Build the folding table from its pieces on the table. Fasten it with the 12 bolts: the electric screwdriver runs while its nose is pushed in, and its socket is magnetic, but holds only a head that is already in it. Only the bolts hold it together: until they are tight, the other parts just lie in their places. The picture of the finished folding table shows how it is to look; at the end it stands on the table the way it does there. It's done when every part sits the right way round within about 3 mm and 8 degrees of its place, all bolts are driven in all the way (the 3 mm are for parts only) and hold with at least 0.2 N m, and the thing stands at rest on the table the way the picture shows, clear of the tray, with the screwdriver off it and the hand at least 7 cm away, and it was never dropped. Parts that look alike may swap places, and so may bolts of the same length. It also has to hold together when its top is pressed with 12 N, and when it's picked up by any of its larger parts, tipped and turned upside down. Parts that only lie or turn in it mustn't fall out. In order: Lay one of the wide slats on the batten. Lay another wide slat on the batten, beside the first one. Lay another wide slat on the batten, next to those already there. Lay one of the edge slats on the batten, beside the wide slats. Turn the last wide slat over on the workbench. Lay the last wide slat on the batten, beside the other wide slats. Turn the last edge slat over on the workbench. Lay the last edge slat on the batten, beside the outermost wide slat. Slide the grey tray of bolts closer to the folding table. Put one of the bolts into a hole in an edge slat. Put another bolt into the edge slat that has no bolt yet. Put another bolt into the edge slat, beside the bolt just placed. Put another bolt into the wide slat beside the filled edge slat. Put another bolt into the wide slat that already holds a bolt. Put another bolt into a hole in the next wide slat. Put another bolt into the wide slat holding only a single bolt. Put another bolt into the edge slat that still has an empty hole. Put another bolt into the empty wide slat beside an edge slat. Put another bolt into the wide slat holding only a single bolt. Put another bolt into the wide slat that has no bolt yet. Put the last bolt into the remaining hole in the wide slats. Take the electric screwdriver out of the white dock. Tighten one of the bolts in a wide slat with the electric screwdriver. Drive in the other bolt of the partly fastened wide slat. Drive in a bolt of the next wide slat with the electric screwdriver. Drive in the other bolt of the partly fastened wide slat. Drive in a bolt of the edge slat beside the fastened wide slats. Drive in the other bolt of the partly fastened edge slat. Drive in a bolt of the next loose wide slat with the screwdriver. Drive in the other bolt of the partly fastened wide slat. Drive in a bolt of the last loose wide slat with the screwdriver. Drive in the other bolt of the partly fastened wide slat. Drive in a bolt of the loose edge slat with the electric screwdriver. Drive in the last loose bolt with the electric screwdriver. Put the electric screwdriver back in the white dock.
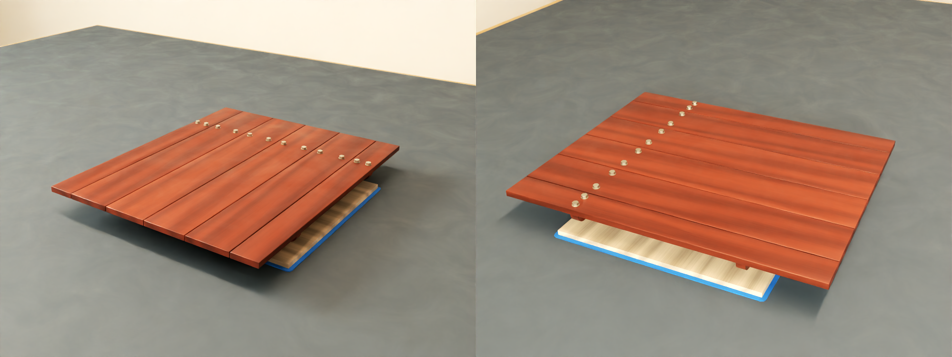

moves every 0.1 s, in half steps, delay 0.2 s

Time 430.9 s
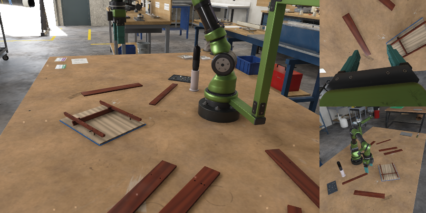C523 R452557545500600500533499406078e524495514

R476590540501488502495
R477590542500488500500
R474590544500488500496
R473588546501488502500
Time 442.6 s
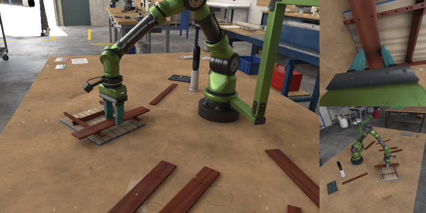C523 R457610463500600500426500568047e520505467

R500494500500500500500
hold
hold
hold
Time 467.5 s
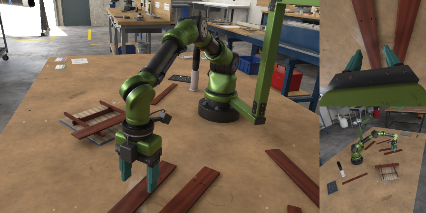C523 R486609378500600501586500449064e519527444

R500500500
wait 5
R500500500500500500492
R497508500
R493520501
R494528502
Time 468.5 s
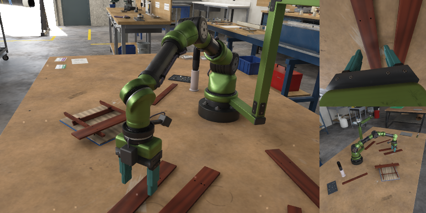C523 R486610378500600501586500448064e519528444

R497528503
R498522501
R498514501
R500512500
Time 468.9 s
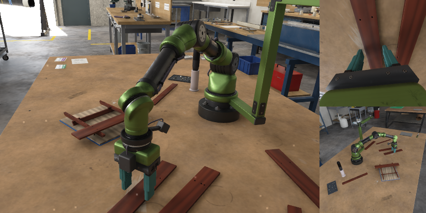C523 R485614378500600501586500449056e518531443

R500510500
R500506500
R500502500
hold
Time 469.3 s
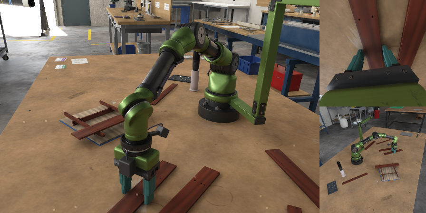C523 R485618379500600501586500448056e517532443

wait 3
R500500500500500500503
R500496500500500500503
R500494500500500500482
R499494498
hold
hold
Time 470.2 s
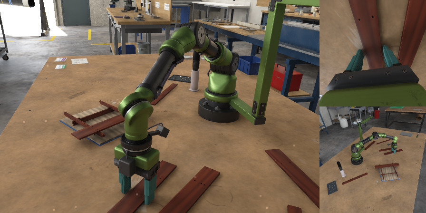C523 R485617379500600500586500448059e518531443

hold
hold
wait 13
R498484501
R497460503500502500500
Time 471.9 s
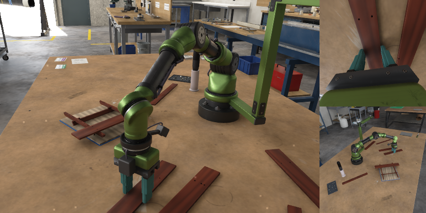C523 R485617378500600500586500448047e518532443

R490442516500518500500
R482438538500538500500
R476452559500552500500
R473472568500560500500
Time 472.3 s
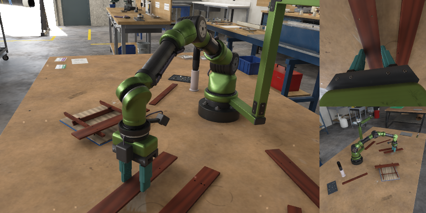C523 R483608381500600500580500441047e518527445

R473484571501562502500
R473486568503562500500
R473486568502564499500
R472486567502564499500
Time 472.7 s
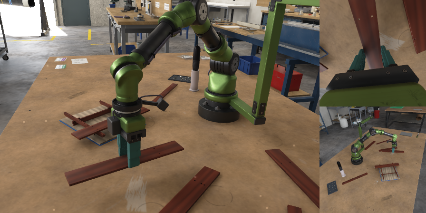C523 R477602395500600500547501412047e519516453

R471490568501562502500
R471494568501562502500
R472496567502562499500
R472496564502562499500
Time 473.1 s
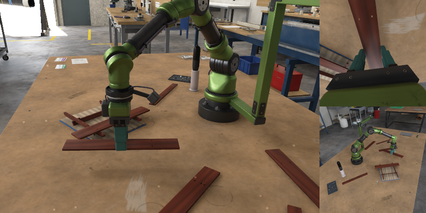C523 R471600410500600501501501400047e520510460

R474496563502562499500
R474496563502562499500
R474496563502564499500
R475496562502564499500
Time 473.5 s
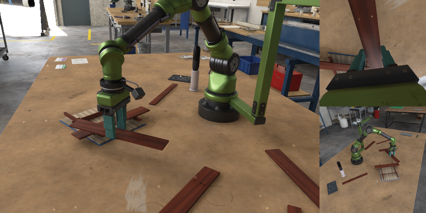C523 R465599424501600502455502411047e520506464

R477496560501562502500
R478498562501562502500
R479500559500562500500
R480500558500562497500
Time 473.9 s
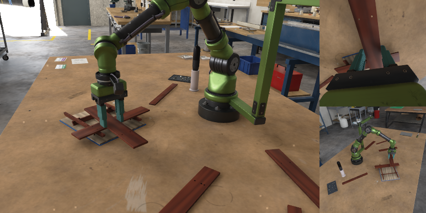C523 R461598436502600502422503437047e520505467

R480500558502562499500
R477502557500562500500
R478504555500562500500
R481506552500562500500
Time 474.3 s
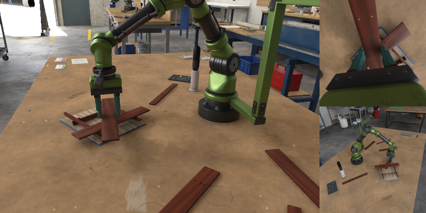C523 R456598450504600500401504486047e519504470

R483508552500562500500
R483508555500562500500
R483510555499562498500
R485516551499558498500
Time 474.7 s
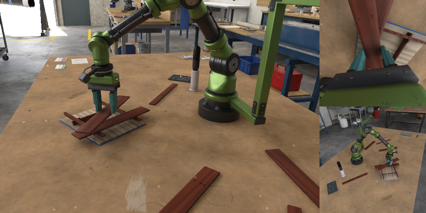C523 R452599461504600498404504527047e517504471

R489526537500544500500
R494536521500524500500e481514502
R498530510500510500500
hold
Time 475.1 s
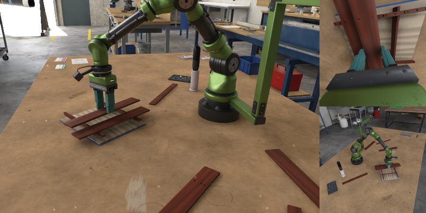C523 R449603471503600496423505564047e514507472

R500502500
hold
hold
hold
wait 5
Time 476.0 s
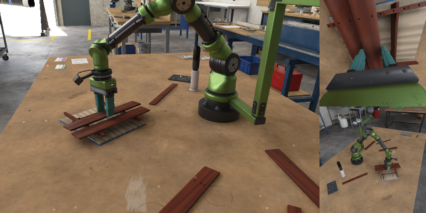C523 R448607472503600496426505567047e512508472

R500502497
R501504494
R502506496
R502506499
R500506500
R499504498
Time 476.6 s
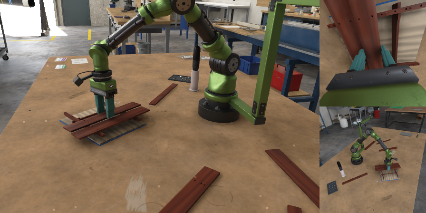C523 R448608472503600496426505567047e512508472

R499504498
R502504499
hold
hold
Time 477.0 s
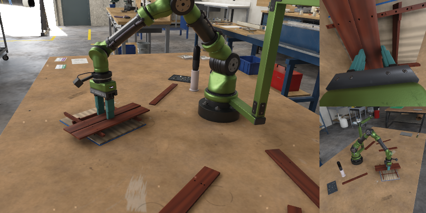C523 R448609471503600496426505567047e512509472

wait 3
R500502500500500500515
R500502500500500500504
R500500500500500500505
R500498500
R498494501
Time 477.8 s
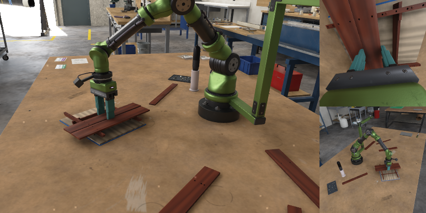C523 R448609471503600496426504567051e512509472

hold
hold
hold
hold
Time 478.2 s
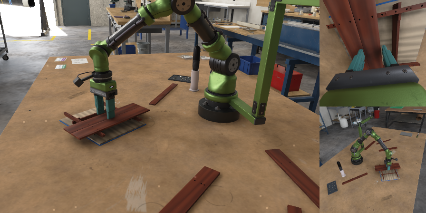C523 R448608471503600496426505567052e512508472

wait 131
R502494499
R506472498500496500500
R514454491500488500504
R537458467502466499500
R560472443502446499500
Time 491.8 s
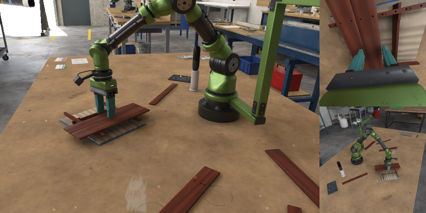C523 R449606471503600496425505566052e513507472

R572488433500436500500
R572498430500432500505
R574502426500432500500
R577500427500432500500
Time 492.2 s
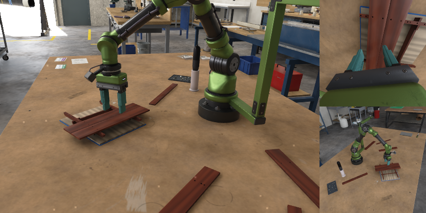C523 R460599461504600498407504537056e523500473

R580500427500430500500
R580498427500430500500
R582498430500430500500
R583498434500428500500
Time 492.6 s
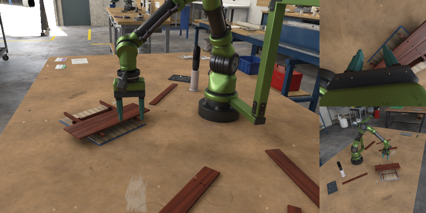C523 R477600445504600500401504485057e532496472

R583498440500428500500
R584500444500426500500
R586500445499426498500
R589500445499426498504
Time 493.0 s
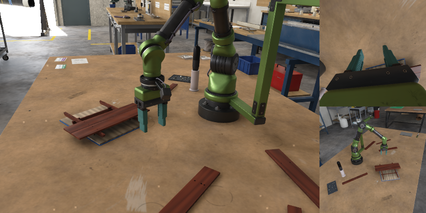C523 R495599431502600502423503436057e539494472

R590502449497424500500
R593502455497422500500
R594500457500424500500
R597498457500424500500e509502492
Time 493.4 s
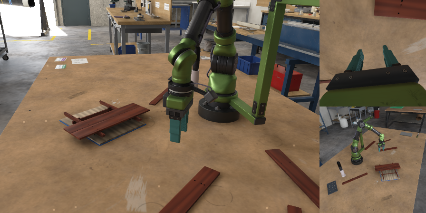C523 R514599419501600502470502405060e543493471

R598500461499424498500
R599504466499426498500e500506487
R603504467499428498500
R601502469499428498500e499512477
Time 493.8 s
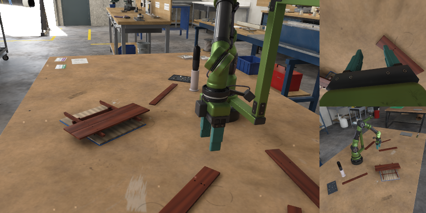C523 R535599410500600502528502404061e546493469

R602502470499428498500
R599504473500430500504e495520465
R600508477500430500500e490526459
R600512480499430498500e486532455
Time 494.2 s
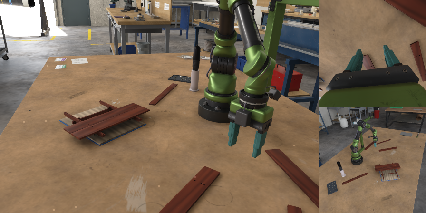C523 R557600403499600501574501433061e547496464

R606510481500430497500e487540446
R603508477500434497500e492550440
R592518476499440498500e498556437
R574528480499450498500e501558442
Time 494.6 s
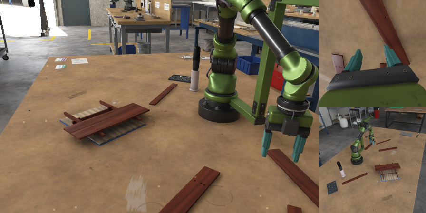C523 R579602399499600501598501480065e545503454

R542536489499470498500e496550457
R516536494499490498503e490536472
R503522500
R500506500500500500500
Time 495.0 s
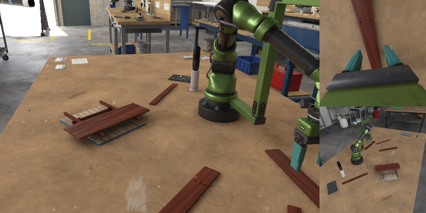C523 R595607395500600500599500516065e544515442

R500500500500500500495
R500500500
hold
R498500501500500500505
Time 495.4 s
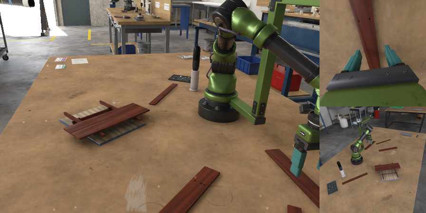C523 R595610395500600500599500517068e544517440

hold
R500500500
hold
hold
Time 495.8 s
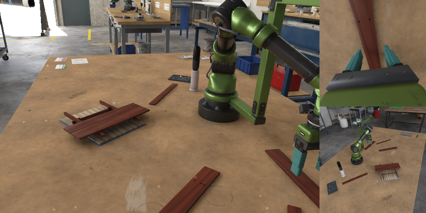C523 R595610395500600500599500517063e543517440

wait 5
R500500500500500500493
R495508497e491512492
R489520493e481526487
R491526495
R496524498
R500522500
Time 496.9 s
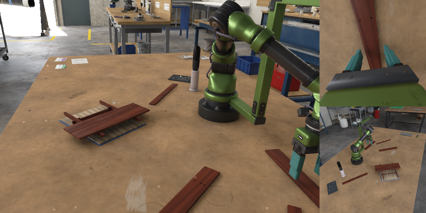C523 R594613394500600500599500517063e541519439

R502518499
R500512500
R498510501
hold
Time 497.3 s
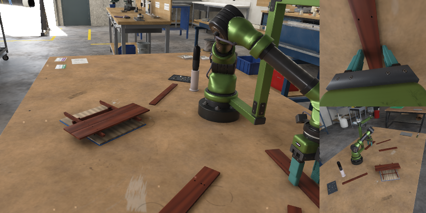C523 R594617394500600500599500517056e541522437

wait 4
R500504500500500500503
R500500500500500500503
R498498501500500500482
R498496501
R500496500
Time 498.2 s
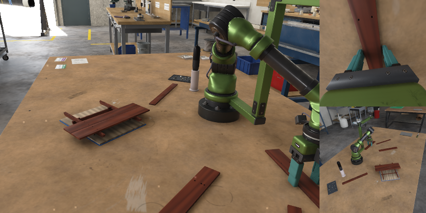C523 R594618394500600500599500517056e541522437

hold
hold
hold
hold
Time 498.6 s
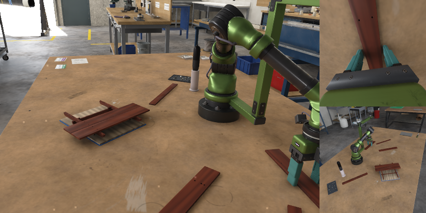C523 R594617394500600500599500517059e541522437

hold
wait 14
R500496500
R497474500500502500500e494492508
R491450502500508500500
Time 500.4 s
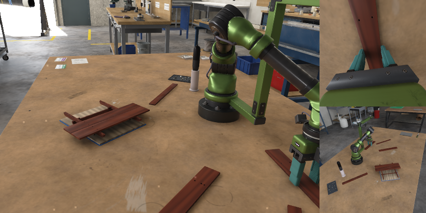C523 R594617394500600500599500517047e541522437

R465442508500524500500
R436450516501542502500
R413466517501554502500
R403480517501560502500e455468552
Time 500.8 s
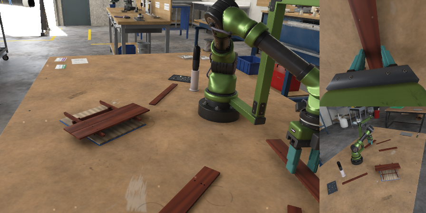C523 R590609395500600500600500509047e538517442

R399486518501562502500
R400488520501564502500
R403490520501564502500
R404490522501564502500
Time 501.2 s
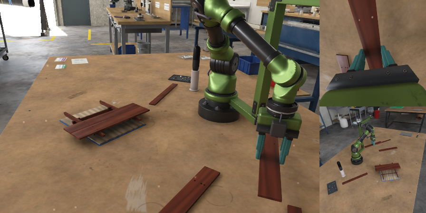C523 R567603399499600501592501460047e529509453

R407490525501564502500e478480549
R409490528501562502500
R409490528501562502500
R409490528501564502500
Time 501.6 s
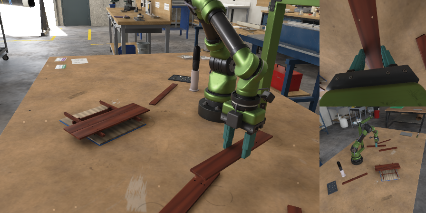C523 R547601404499600502562502422047e524504465

R412492531501564502500
R414496534503562500500
R415498536503562500500e488494533
R416500540501564502500
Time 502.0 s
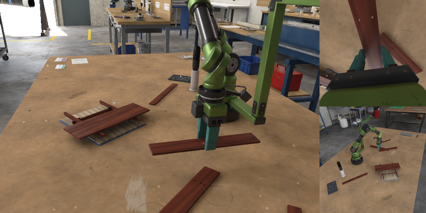C523 R527599411499600503519503402047e523500474

R417500547501564502500
R418500552502562499500
R418500549502562499500
R417500544501562502500
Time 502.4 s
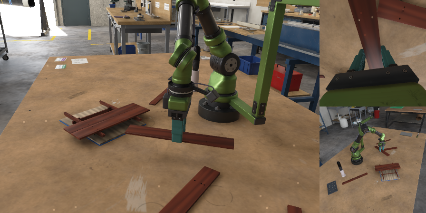C523 R509599420501600504471504404047e521498481

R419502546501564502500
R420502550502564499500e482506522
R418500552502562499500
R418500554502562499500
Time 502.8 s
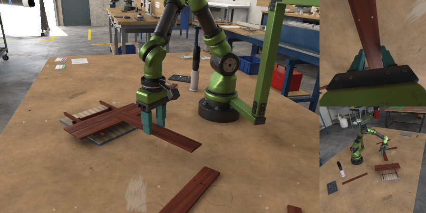C523 R491599431503600504430505429047e519498486

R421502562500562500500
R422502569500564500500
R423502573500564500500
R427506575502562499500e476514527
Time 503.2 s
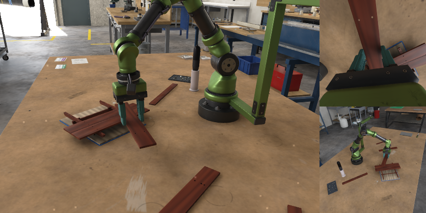C523 R474599443506600502405506469047e515500490

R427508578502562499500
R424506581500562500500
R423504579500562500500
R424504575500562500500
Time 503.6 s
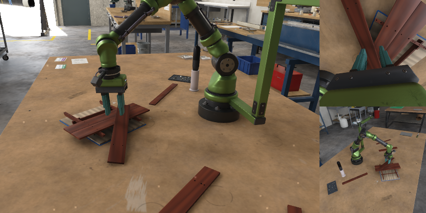C523 R457600460507600499402507517038e510503496

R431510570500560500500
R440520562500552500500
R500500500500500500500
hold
